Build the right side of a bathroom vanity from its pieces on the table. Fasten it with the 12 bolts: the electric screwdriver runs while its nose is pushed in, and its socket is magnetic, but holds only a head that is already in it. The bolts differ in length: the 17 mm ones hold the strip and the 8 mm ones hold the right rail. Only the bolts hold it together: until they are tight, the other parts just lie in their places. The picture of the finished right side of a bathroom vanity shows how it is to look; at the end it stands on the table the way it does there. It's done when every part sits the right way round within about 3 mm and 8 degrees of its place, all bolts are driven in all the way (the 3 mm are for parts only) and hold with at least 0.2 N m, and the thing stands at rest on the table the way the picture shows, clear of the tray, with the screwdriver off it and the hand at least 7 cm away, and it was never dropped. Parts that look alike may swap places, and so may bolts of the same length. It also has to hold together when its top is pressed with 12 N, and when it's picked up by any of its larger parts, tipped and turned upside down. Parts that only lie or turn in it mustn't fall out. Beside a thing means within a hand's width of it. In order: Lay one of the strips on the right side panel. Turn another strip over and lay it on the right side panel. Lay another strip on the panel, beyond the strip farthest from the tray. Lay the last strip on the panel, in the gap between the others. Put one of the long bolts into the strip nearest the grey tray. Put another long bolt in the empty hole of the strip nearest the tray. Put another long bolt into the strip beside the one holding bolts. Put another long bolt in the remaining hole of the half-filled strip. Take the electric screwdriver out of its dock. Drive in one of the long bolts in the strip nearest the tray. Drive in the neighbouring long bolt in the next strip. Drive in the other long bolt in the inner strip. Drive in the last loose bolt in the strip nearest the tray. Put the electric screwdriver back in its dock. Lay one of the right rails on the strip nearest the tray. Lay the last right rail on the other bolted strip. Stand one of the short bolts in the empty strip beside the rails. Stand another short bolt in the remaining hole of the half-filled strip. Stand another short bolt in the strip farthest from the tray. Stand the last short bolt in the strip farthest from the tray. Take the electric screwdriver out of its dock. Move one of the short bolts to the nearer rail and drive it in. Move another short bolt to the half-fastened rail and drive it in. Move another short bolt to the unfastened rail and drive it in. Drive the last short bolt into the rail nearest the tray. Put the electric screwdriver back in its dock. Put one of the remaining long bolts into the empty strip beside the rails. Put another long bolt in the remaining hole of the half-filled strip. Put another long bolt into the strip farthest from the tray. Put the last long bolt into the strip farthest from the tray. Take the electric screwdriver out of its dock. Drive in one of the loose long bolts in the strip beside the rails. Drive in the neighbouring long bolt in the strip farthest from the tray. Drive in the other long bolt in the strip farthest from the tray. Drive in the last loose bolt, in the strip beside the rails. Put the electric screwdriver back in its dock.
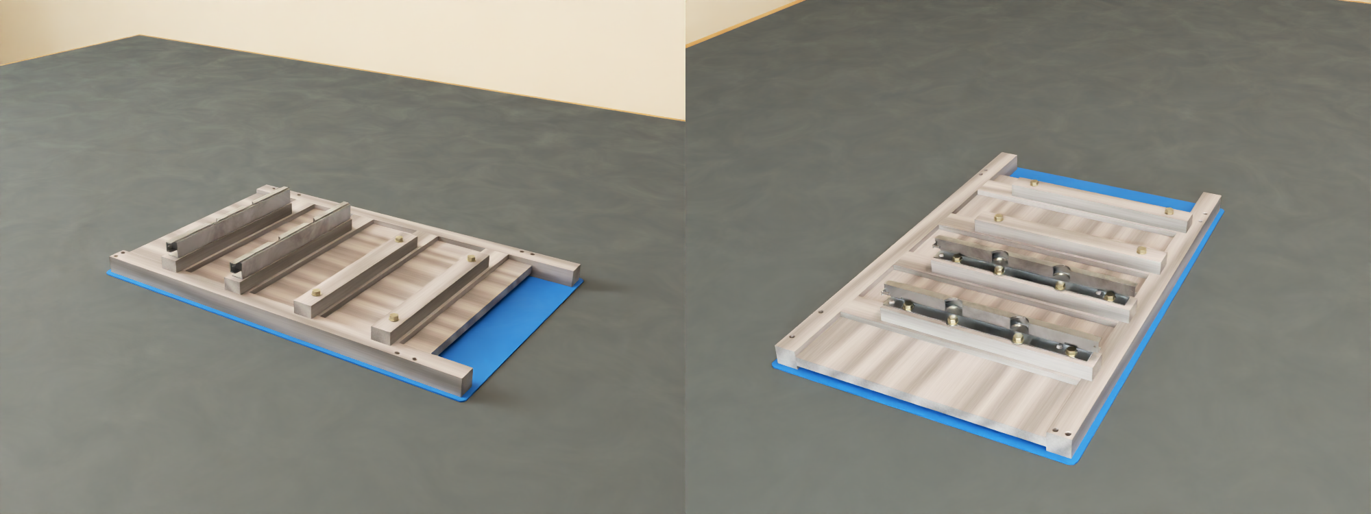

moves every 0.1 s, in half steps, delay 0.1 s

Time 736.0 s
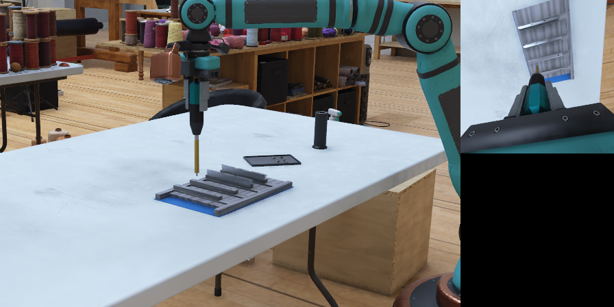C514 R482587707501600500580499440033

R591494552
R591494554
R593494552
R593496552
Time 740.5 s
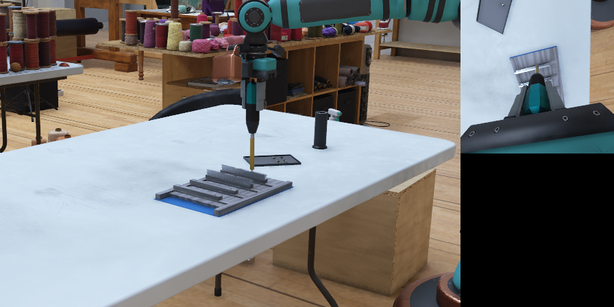C514 R515590726501600500580499440033

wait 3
R502498500
R500502500
hold
R500502500
R500500500
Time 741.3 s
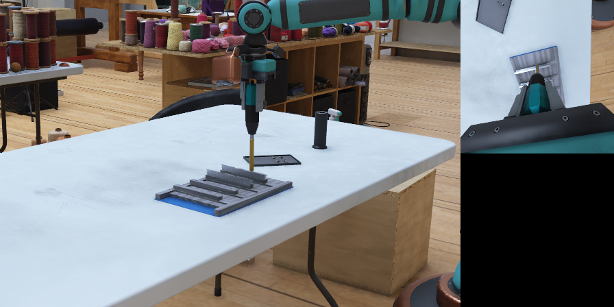C514 R515591726502600500580499440033

R500500500
R500502500
R502502500
R502502500
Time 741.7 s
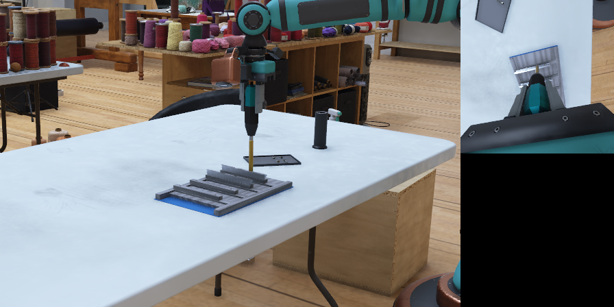C514 R514592726502600500580499440033

R502502500
hold
R502500500
hold
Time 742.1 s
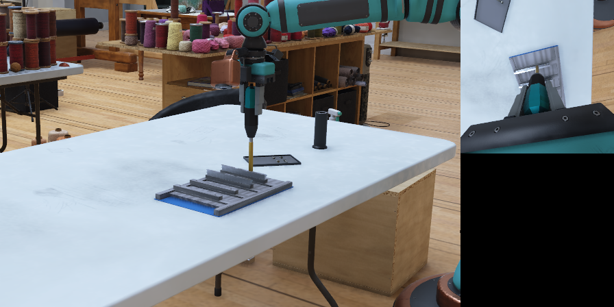C514 R514593726502600500580499440033

R504498499
hold
R502498500
R502498500
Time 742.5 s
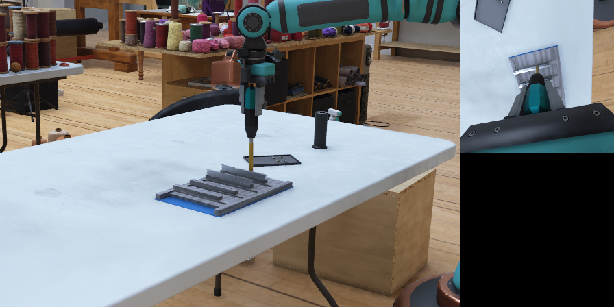C514 R514593726501600500580499440033

hold
hold
R504500501
hold
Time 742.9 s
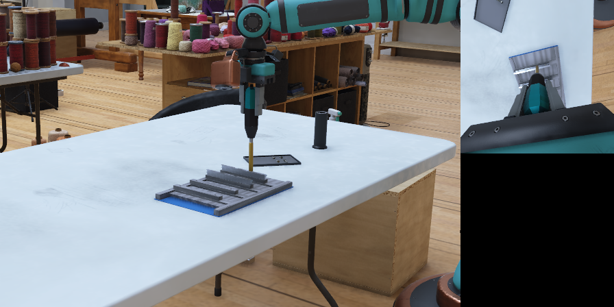C514 R514593726502600500580499440033

R502500500
hold
hold
R502500500
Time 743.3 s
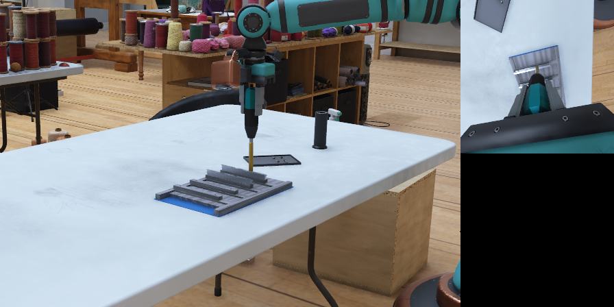C514 R514594726502600500580499440033

hold
hold
R502502500
hold
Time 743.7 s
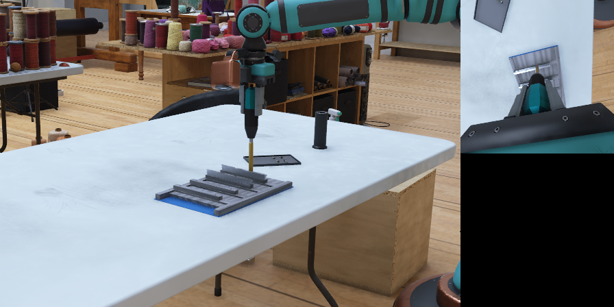C514 R514594726502600500580499440033

hold
hold
hold
hold
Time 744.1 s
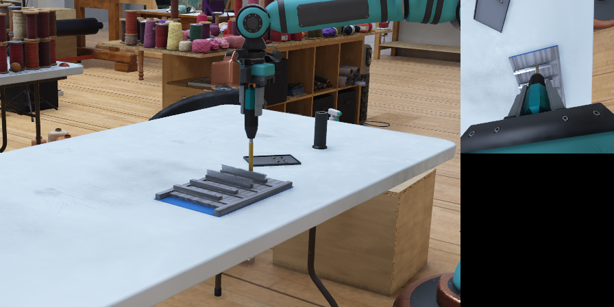C514 R514594726502600500580499440033

hold
R504502501
hold
hold
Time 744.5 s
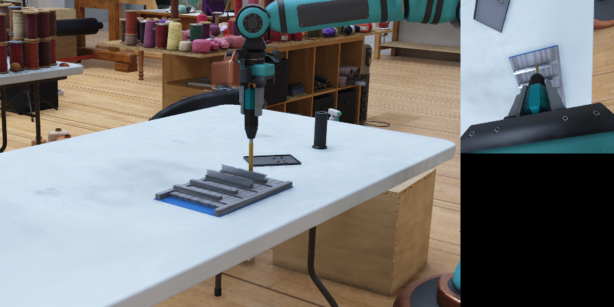C514 R514594726502600500580499440033

R502502500
hold
hold
hold
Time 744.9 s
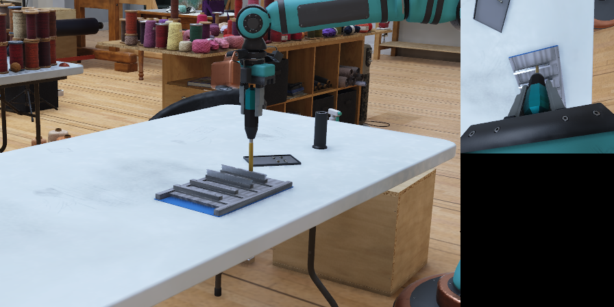C514 R514594726502600500580499440033

R502502500
hold
hold
hold
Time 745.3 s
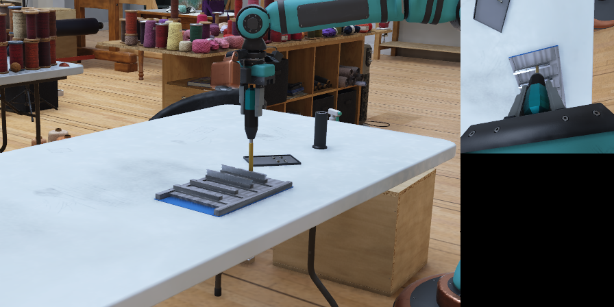C514 R514594726502600500580499440033

R502502500
hold
hold
R502502500
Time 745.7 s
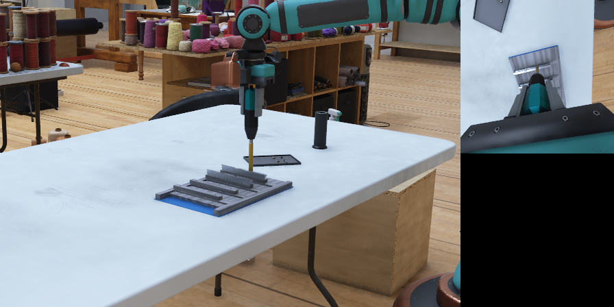C514 R514594726502600500580499440033

hold
R502502500
hold
R502502500
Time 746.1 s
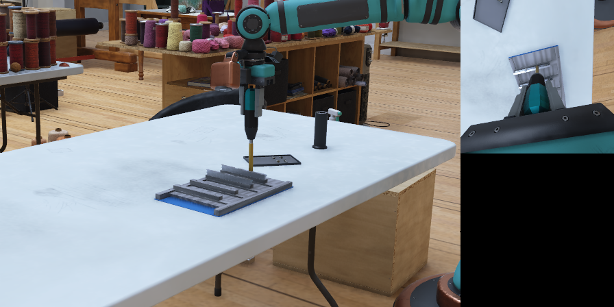C514 R514594726502600500580499440033

hold
R502504500
hold
hold
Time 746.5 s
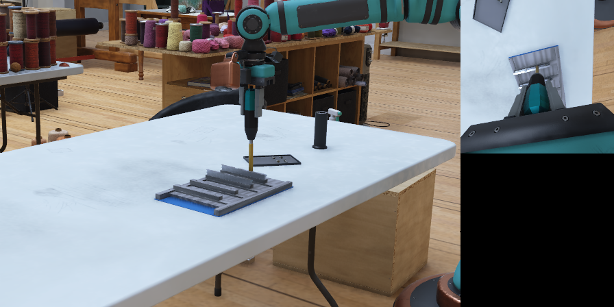C514 R514595726502600500580498440033

hold
hold
hold
R504502501
